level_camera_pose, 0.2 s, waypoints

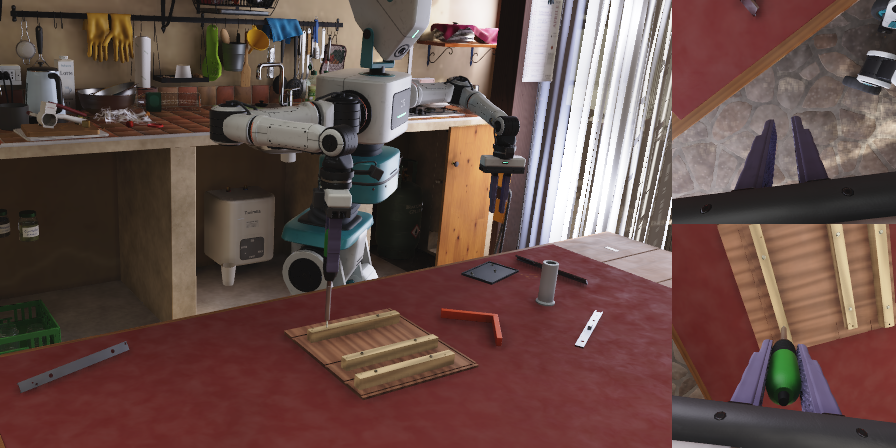R 18 524 1427, -1 100 -1, 14 0 -99, 30. L 533 589 2172, 0 100 0, -99 0 -12, 20. Base. Camera 702, 2 29 96, 100 -5 0
R505631607499600499514500401030 L633647793500600500401500488020 B500500500

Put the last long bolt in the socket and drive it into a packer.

R505632607499600499514500401000
